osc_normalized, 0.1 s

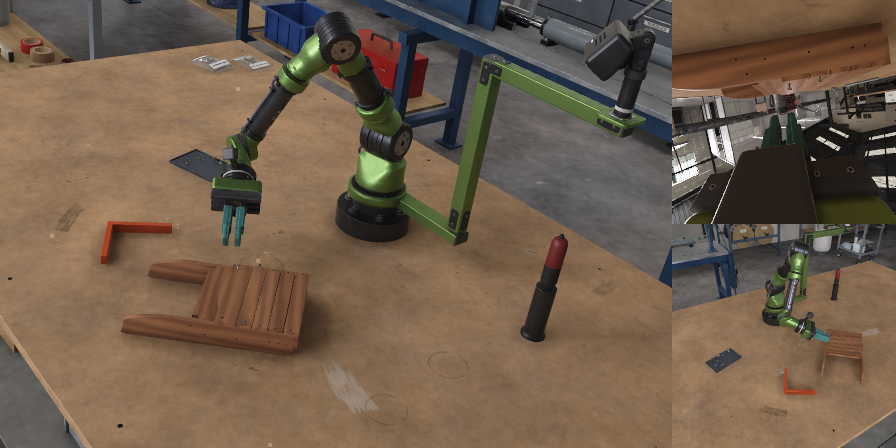R 414 48 872, 55 72 -41, -79 61 0, 11. Camera 1159 1131 1696, -59 -63 -51, -77 62 11

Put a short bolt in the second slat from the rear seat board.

[0.007, -0.014, -0.001, -0.083, 0.071, -0.017, 0.76]
